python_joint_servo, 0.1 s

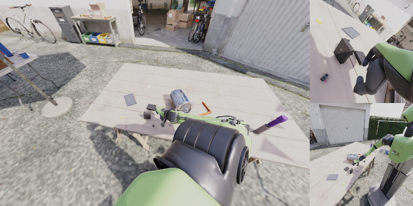R joints -31 50 107 -35 56, 378 -415 74, 19 -10 -98, 95 -24 20, 17, tips 17 24 107, 17 70 108, 6 43 74, -10 40 66. Torso joints 778. Base. Head -48 50. Camera 102 -58 769, 43 -48 -77, -74 -67 0
arm.servo_j([-0.544, 0.866, 1.874, -0.608, 0.983])
arm.gripper.move(0.017)
arm.move_thumb(0.017, 0.024, 0.107)
arm.move_index(0.017, 0.070, 0.108)
arm.move_middle(0.006, 0.043, 0.074)
arm.move_ring(-0.010, 0.040, 0.066)
torso.move(0.778)
base.move(0.000, 0.000, 0.000)
head.move(-0.838, 0.871)

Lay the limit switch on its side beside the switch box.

arm.servo_j([-0.516, 0.765, 1.897, -0.744, 0.980])
arm.gripper.move(0.018)
arm.move_index(0.016, 0.070, 0.107)
head.move(-0.836, 0.872)
